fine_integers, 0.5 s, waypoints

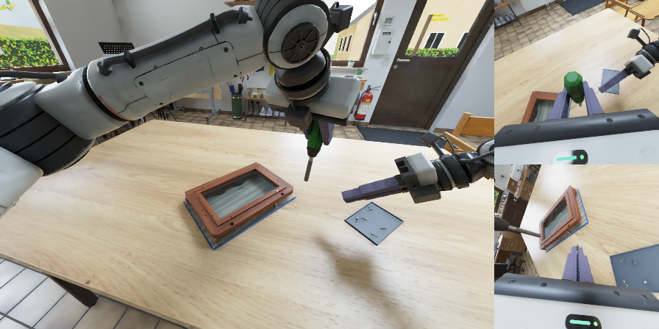R 499 -265 114, 28 73 -62, 15 -67 -73, 2. L 522 -159 276, 55 -45 -70, -64 -77 0, 30. Base. Camera 159 0 437, 84 0 -55, 0 -100 0
49886,-26512,11435,-22722,-216,-4086,216,52192,-15850,27575,25205,-9167,10539,2955,0,0,0

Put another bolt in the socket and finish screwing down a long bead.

49359,-22082,11857,-18576,-8468,-10605,373,52103,-15848,27657,25205,-9159,10540,6,-2,-2,-1
